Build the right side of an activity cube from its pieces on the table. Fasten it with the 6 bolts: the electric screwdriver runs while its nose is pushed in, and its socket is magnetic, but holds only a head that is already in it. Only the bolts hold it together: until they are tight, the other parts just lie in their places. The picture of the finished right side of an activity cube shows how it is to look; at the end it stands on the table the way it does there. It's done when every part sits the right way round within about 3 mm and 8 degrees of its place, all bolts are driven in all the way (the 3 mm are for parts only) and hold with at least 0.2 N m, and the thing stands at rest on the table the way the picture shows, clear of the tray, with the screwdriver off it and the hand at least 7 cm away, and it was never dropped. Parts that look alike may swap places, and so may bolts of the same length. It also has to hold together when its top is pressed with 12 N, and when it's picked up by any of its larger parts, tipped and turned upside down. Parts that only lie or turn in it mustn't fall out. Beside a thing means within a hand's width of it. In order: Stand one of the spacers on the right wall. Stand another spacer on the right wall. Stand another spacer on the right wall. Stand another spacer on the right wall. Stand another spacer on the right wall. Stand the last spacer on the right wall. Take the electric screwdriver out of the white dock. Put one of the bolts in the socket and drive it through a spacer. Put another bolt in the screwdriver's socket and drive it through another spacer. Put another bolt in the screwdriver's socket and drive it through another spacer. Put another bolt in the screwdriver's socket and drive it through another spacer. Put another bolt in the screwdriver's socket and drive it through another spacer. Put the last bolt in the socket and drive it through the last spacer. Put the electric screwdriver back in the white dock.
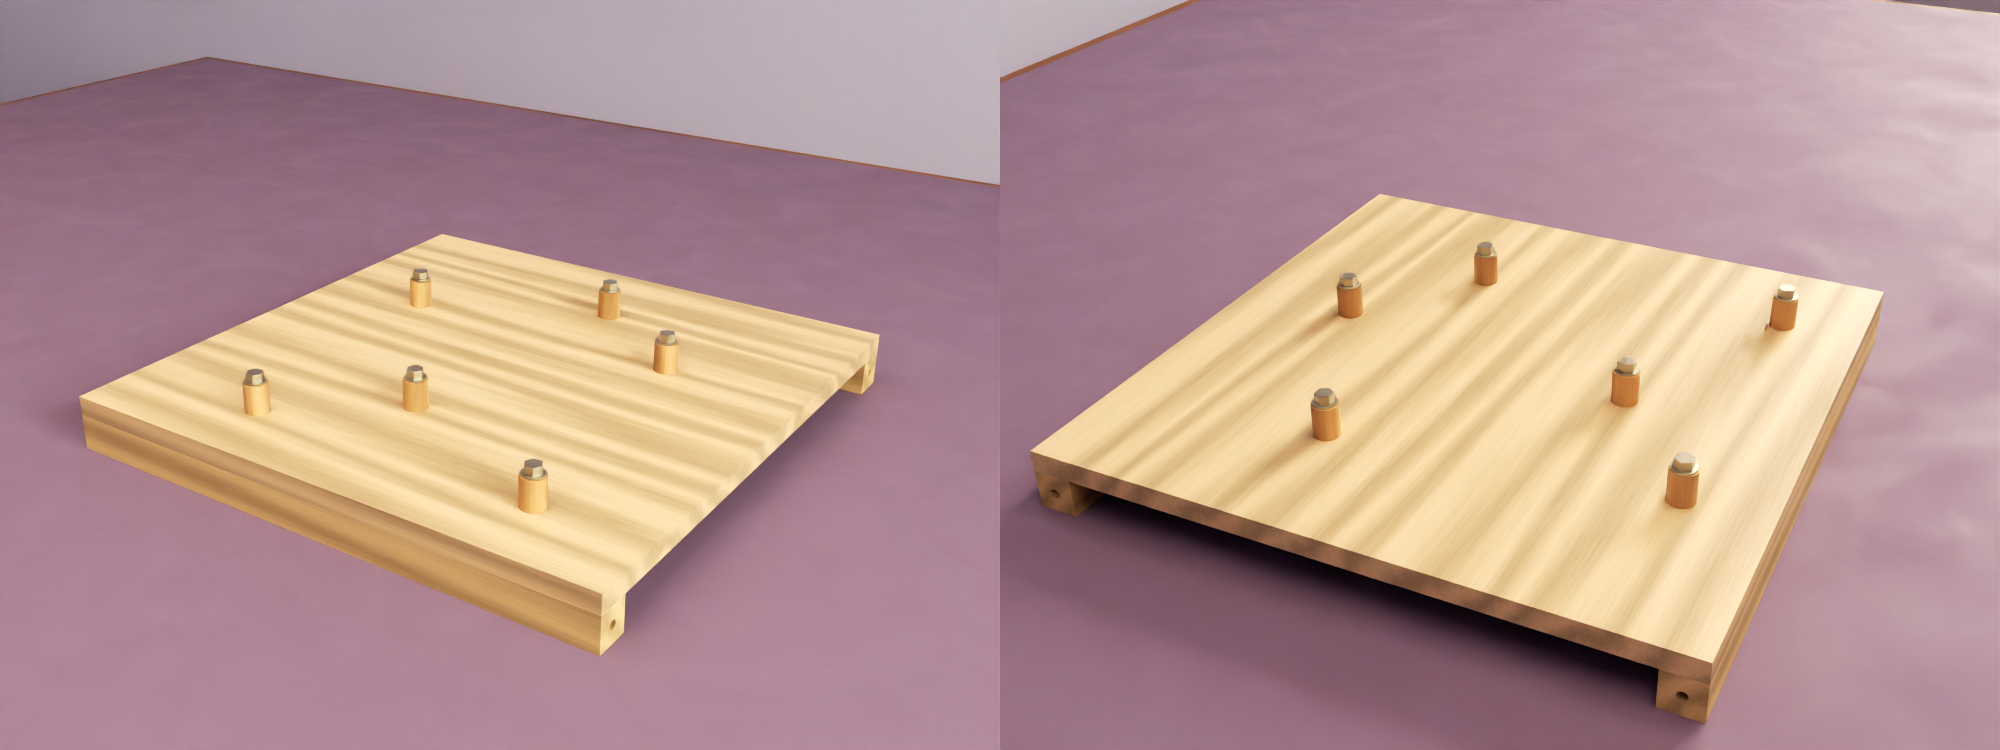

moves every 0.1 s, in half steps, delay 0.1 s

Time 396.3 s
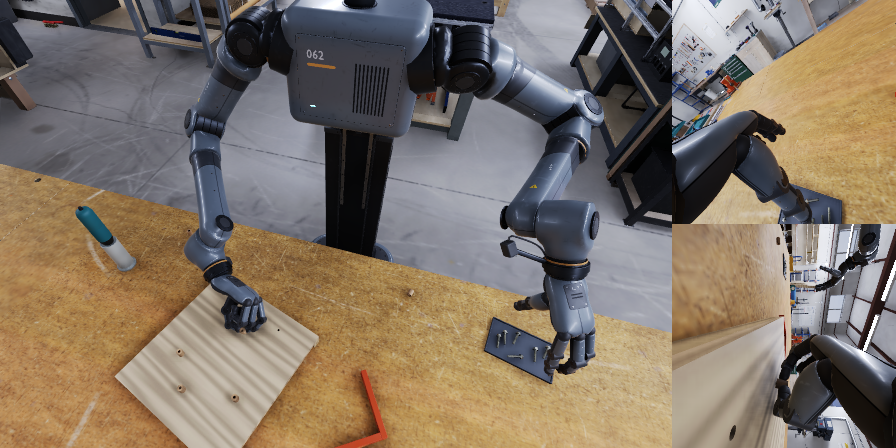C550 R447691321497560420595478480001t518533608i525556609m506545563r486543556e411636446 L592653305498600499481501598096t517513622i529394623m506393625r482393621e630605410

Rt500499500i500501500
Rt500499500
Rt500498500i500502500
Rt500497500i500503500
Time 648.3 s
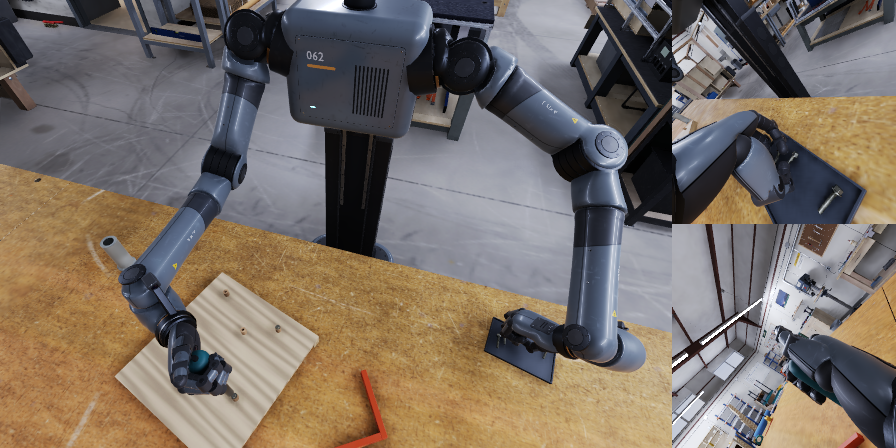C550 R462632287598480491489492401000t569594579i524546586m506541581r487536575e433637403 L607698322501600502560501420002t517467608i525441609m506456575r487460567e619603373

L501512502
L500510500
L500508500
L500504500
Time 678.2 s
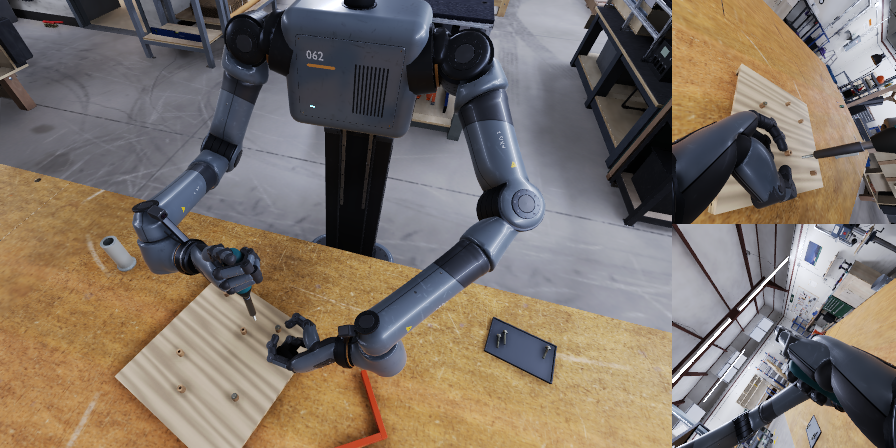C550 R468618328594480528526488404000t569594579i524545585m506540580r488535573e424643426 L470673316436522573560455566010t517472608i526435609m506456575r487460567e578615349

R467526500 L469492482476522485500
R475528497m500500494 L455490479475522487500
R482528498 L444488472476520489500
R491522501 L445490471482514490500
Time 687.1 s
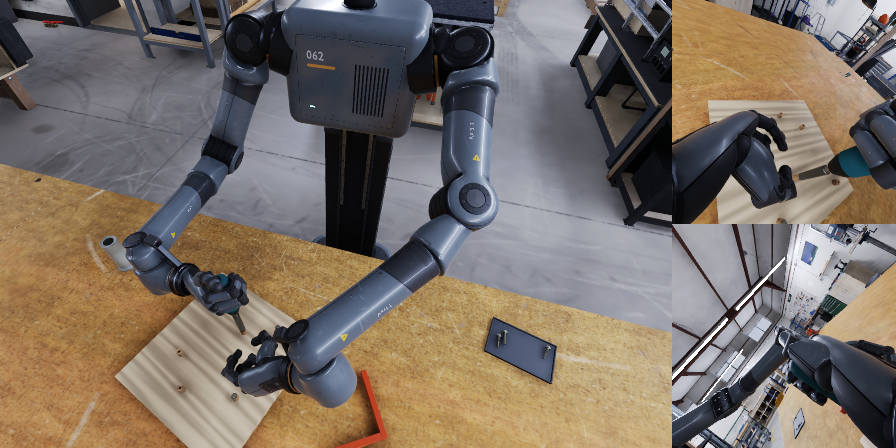C550 R461636328594480528526489404000t569594579i524545585m506540580r488535573e426643424 L455671307457548577569462562010t517472608i526435609m506456575r487460567e553608344

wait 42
R498502501
R498504501
R500506500
R500508500
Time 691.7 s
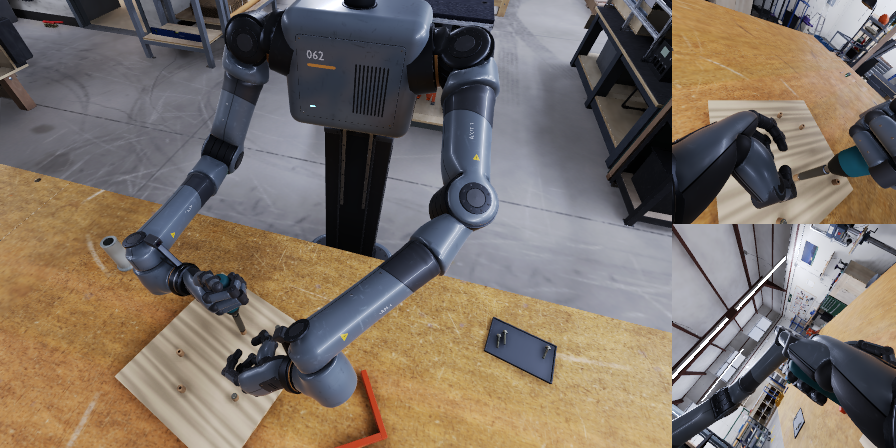C550 R461636328594480528526489404000t569594579i524545585m506540580r488535573e426643424 L455670307457548577569462562010t517472608i526435609m506456575r487460567e553608344

Rr500501494
hold
R499506498
R499508498
hold
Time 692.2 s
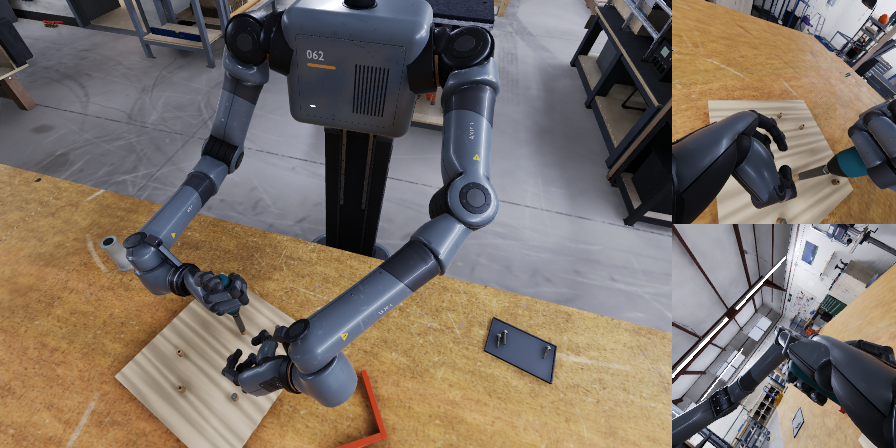C550 R461636328594480528527489404000t569594579i524545585m506540580r488534573e426643424 L455670307457548577569462562010t517472608i526435609m506456575r487460567e553608344

R500508500
hold
R498506501
R497506502
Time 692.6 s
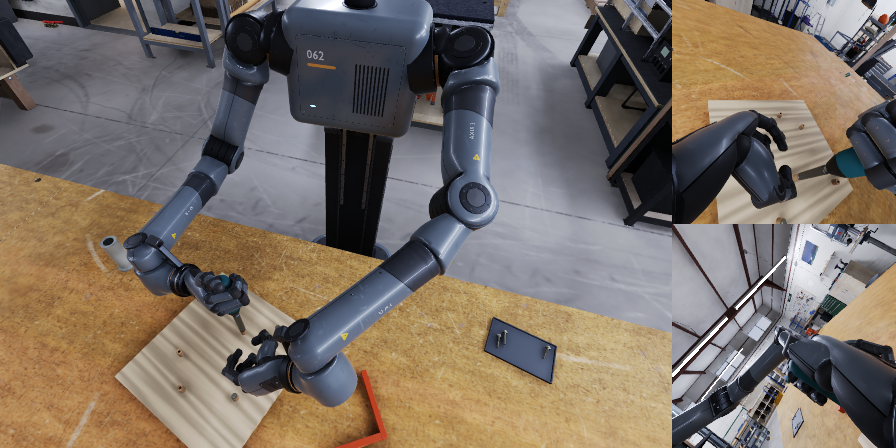C550 R461637328594481528527489404000t569594579i524545585m506540580r488534573e426643424 L455670307457548577569462562010t517472608i526435609m506456575r487460567e553608344

R497508499
hold
hold
hold
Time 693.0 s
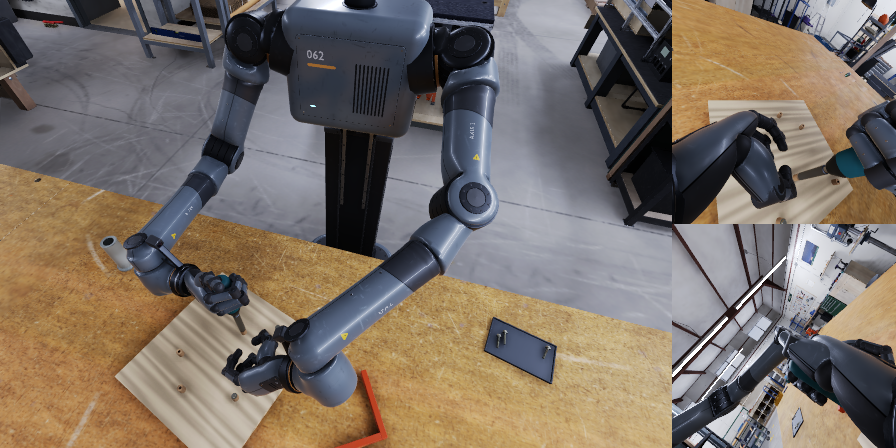C550 R461637328594481528527488404000t569594579i524545585m506540580r488534573e426643424 L455670307457548577569462562010t517472608i526435609m506456575r487460567e553608344

hold
hold
Re526510495 L503500498
L520502494
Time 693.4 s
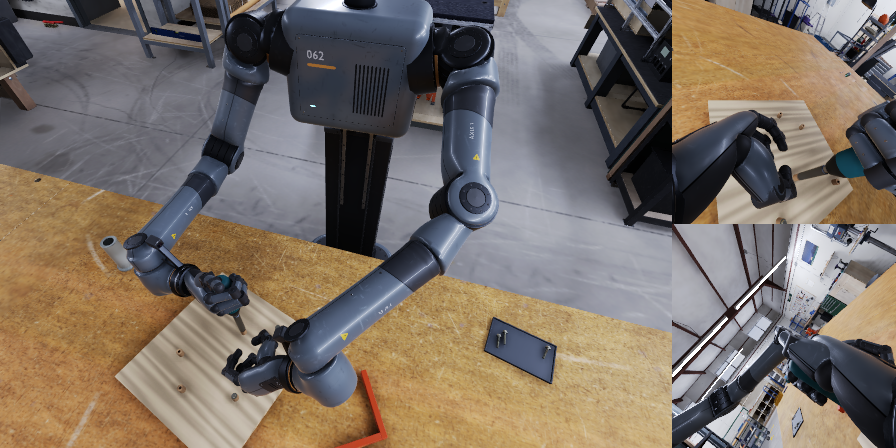C550 R461637328594481528527489404000t569594579i524545585m506540580r488534573e428644424 L455670307457548577569462562010t517472608i526435609m506456575r487460567e553608344

R500508500 L543502489
L566500484e552494495
R499508498 L580498479t500499500
R499508498 L592500476
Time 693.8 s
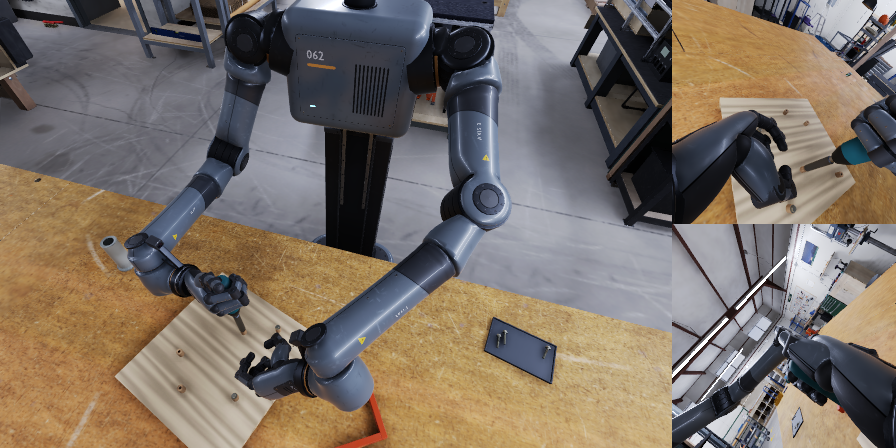C550 R461637328594481528526488404000t569594579i524545585m506540580r488534573e429644423 L466671304457548576569463562010t517472608i526435609m506456575r487460567e563607343

L598504479i500501499
R500508500 L603504483e564494506
L602502484t500501500
L598500486497504499500t500498499i500502499r500500499
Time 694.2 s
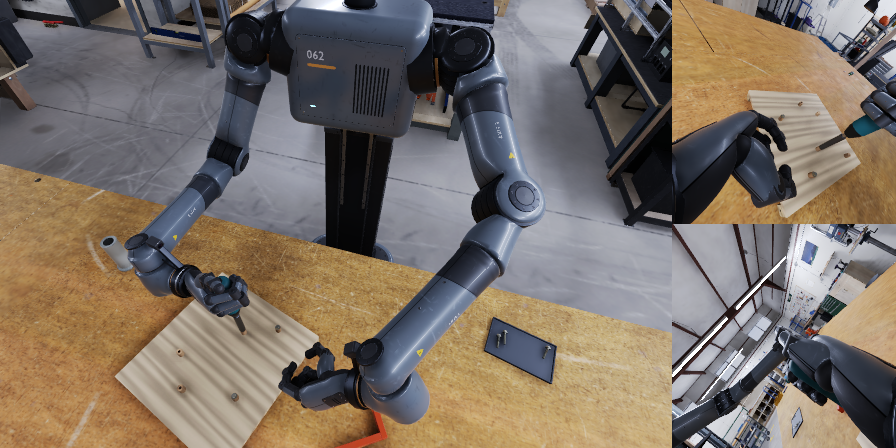C550 R461638328594481528526489404000t569594579i524545585m506540580r488534573e429644423 L487671300457548576569463562009t517472608i526436609m506456575r487460567e577606345

R497508499 L597502487495506496500t501496498i500504498m500500497r500500497
R497508499 L594502487492508495500t501492497i500507497
L593504490490510495500i500505498m500500497r500500497e540484507
L597506495490510495500t500495499i500505499m500500497r500500497
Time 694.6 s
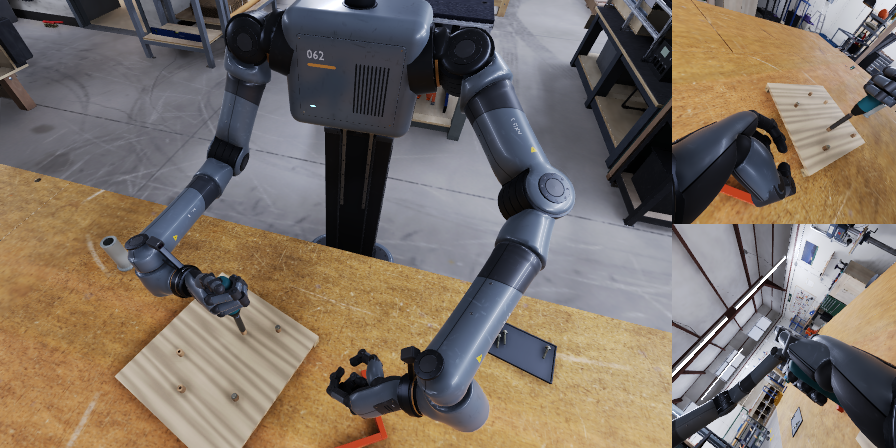C550 R461638328594481528527489404000t569594579i524545585m506540580r488534573e429644423 L509671297461553575571464561001t518466605i525441606m506456572r487460564e588604347

R498508501 L598506496488512493500t500499501i500501501m500500497r500500497
L596506497487512494500t499505503i500495503m500500504r500500504
R499508498 L592506498487512494500i500495503
R499508498 L593508500484514494500e535484513
